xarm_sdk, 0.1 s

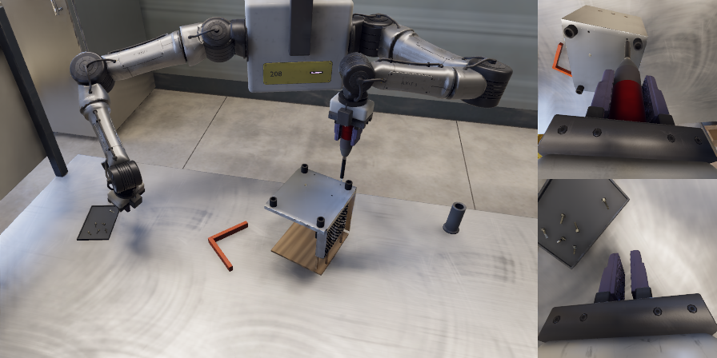R 309 -534 76, -36 -23 -91, -76 63 14, 12. L 389 96 349, 0 0 -100, 59 81 0, 34. Base. Camera 1281 -154 960, -77 4 -64, 6 100 -1
right.set_servo_cartesian([309.3, -534.2, 75.7, 171.2, -23.6, -126.2])
right.set_gripper_position(105)
left.set_servo_cartesian([389.4, 95.6, 348.8, -179.9, 0.3, 144.2])
left.set_gripper_position(304)
base.move(0.0, 0.0, 0.0)

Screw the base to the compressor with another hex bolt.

right.set_servo_cartesian([293.8, -558.0, 67.4, 175.7, -21.6, -119.7])
right.set_gripper_position(89)
left.set_servo_cartesian([389.9, 95.8, 349.9, -179.9, 0.3, 144.2])
left.set_gripper_position(0)
